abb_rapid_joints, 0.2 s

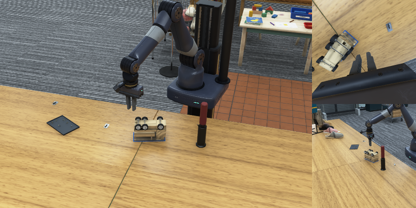R joints 13 38 79 0 63 -12, 535 -109 127, -1 0 -100, -3 -100 0, 18. Torso joints 430. Base. Camera 1894 698 1120, -76 -38 -53, -45 89 1
MoveAbsJ [13.2,38.3,78.6,0.2,63.4,-11.6], vmax, fine, tool0;
g_MoveTo 17.5;
Set_torso [430.0];
Set_base [0.0,0.0,0.0];

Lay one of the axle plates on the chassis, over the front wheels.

MoveAbsJ [13.3,38.3,78.5,0.3,63.4,-11.8], vmax, fine, tool0;
Set_base [1.7,-18.9,0.9];
